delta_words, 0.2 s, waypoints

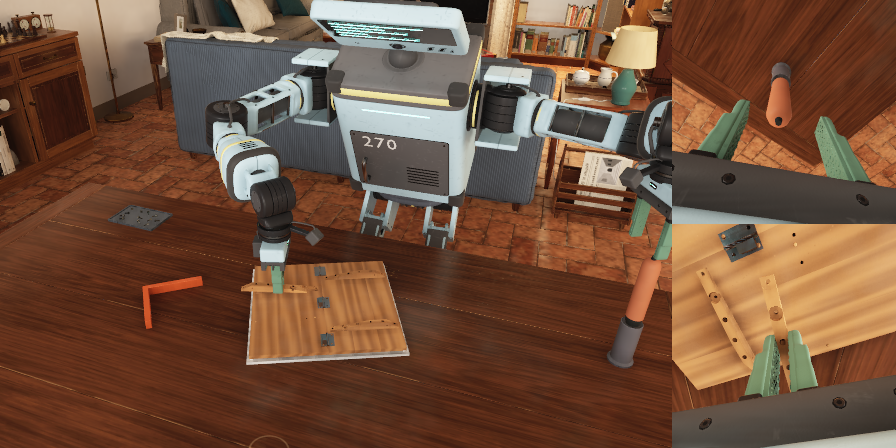R -117 705 977, 1 100 0, -4 0 -100, 10. L 545 509 841, 0 100 0, -10 0 99, 65. Base. Camera 784, 0 50 87, 100 -1 0

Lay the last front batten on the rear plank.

R right 37 up 2 near 22 tipnear 1 ccw 4 close 10 L right 0
